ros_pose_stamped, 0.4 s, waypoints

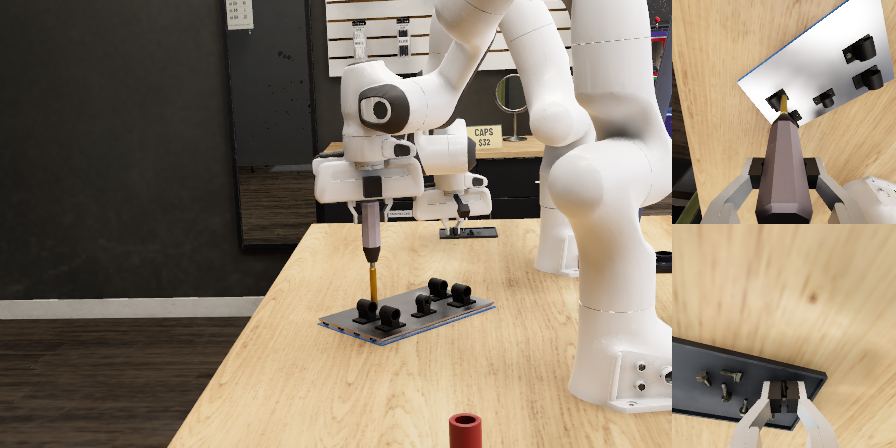R 314 -659 20, 0 1 -100, 95 31 0, 4. L 458 31 210, 0 0 -100, -97 -24 0, 33. Camera 285 1829 600, 13 -97 -22, -99 -12 -5
right_pose: {position: {x: 0.3137, y: -0.6592, z: 0.0203}, orientation: {x: -0.585, y: -0.811, z: -0.004, w: 0.003}}
right_gripper: {position: 0.0044}
left_pose: {position: {x: 0.4575, y: 0.0314, z: 0.2103}, orientation: {x: 0.788, y: -0.616, z: 0.001, w: 0.001}}
left_gripper: {position: 0.0327}

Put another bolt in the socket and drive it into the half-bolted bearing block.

right_pose: {position: {x: 0.3129, y: -0.6602, z: 0.0214}, orientation: {x: -0.585, y: -0.811, z: -0.004, w: 0.003}}
right_gripper: {position: 0.0072}
left_pose: {position: {x: 0.4574, y: 0.0313, z: 0.2107}, orientation: {x: 0.788, y: -0.616, z: 0.000, w: 0.002}}
left_gripper: {position: 0.0227}
